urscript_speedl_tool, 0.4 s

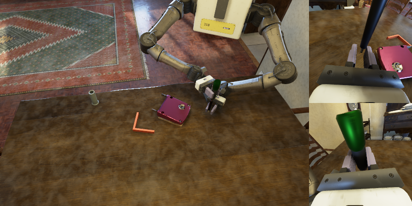R 301 809 726, 49 0 -87, -87 0 -49, 29. L 309 967 735, -58 21 -79, -81 0 59, 22. Base. Camera 1095, -1 77 63, 100 1 0

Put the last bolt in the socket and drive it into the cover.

speedl(in_tool([0.004, 0.047, -0.036, 0.00, 0.00, 0.00]), a=5) # right
rq_move(207) # right
speedl(in_tool([-0.010, -0.001, -0.041, 0.00, 0.00, 0.00]), a=5) # left
rq_move(196) # left
set_base([0.000, 0.000, 0.000])
